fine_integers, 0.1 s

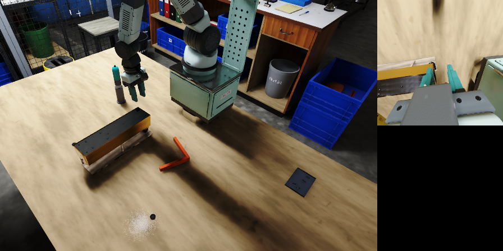R 263 -146 151, -4 9 -100, -99 -10 3, 36. Camera 754 585 790, -55 -48 -68, -69 72 4
26332,-14577,15056,-22947,20879,1355,3602

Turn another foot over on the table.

22294,-17719,15242,-23454,19710,2640,3602
